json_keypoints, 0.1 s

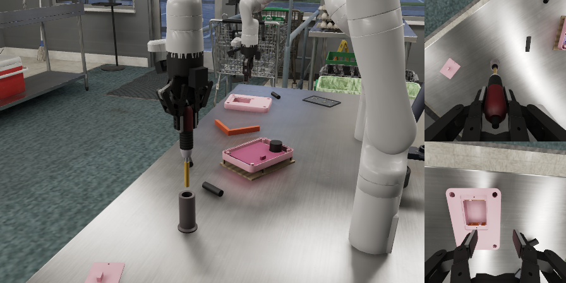R 586 -591 128, 3 -5 -100, 6 -100 6, 62. L 472 415 279, 1 -1 -100, -51 -86 0, 29. Camera 152 1186 579, 29 -87 -39, -95 -32 0
{"right": {"points": [582.1, -584.3, 248.1, 583.3, -550.0, 126.1, 588.2, -631.4, 130.6]}, "left": {"points": [470.8, 416.0, 398.5, 459.3, 393.6, 278.6, 484.2, 436.1, 278.5]}}

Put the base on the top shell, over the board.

{"right": {"points": [582.1, -584.3, 242.1, 583.3, -550.0, 120.1, 588.2, -631.4, 124.6]}, "left": {"points": [470.7, 416.1, 392.5, 461.8, 397.8, 272.6, 481.7, 431.9, 272.5]}}
